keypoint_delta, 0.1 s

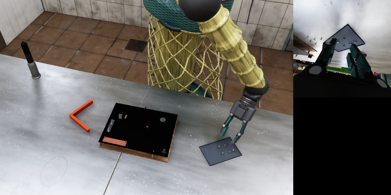R 335 941 672, -39 79 -47, 77 0 -64, 42. Base. Camera 1762, 0 73 69, 100 0 0

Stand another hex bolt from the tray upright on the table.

R510516512481471476481471476 B500500500
